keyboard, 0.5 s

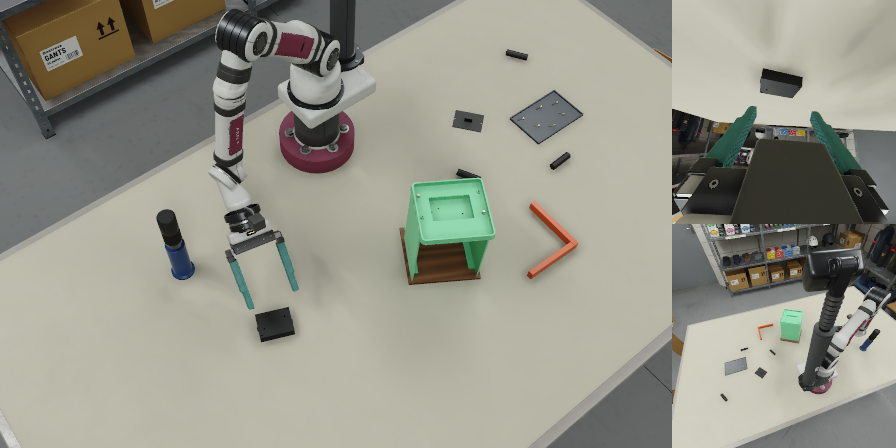R -117 1298 678, 32 66 -68, 90 1 43, 80. Camera 2135, 0 84 54, 100 0 0

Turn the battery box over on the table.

> a4 f38 s1 i4 e9 j1
